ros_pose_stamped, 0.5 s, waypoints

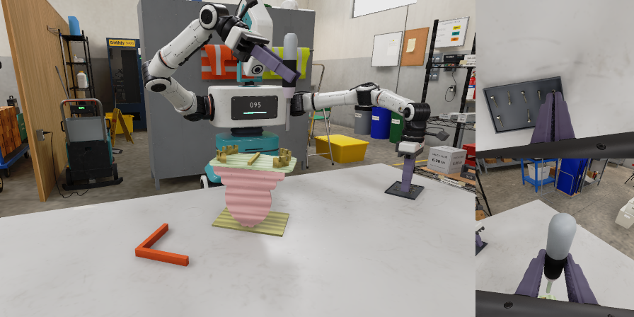R 656 -92 405, 58 59 -56, 71 -71 -1, 32. L 566 402 31, 1 0 -100, 51 -86 1, 2. Base. Camera 1328 -427 409, -92 27 -27, 29 96 0
right_pose: {position: {x: 0.6557, y: -0.0922, z: 0.4055}, orientation: {x: -0.817, y: -0.335, z: -0.432, w: 0.184}}
right_gripper: {position: 0.0320}
left_pose: {position: {x: 0.5663, y: 0.4024, z: 0.0313}, orientation: {x: 0.964, y: 0.265, z: 0.005, w: 0.002}}
left_gripper: {position: 0.0018}
base: {forward: 0.0000, left: 0.0000, turn_left: 0.000}

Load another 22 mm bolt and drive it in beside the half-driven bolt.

right_pose: {position: {x: 0.6504, y: -0.0872, z: 0.4056}, orientation: {x: -0.817, y: -0.335, z: -0.432, w: 0.184}}
right_gripper: {position: 0.0000}
left_pose: {position: {x: 0.5617, y: 0.3086, z: 0.0877}, orientation: {x: 0.972, y: 0.079, z: 0.182, w: 0.128}}
left_gripper: {position: 0.0003}
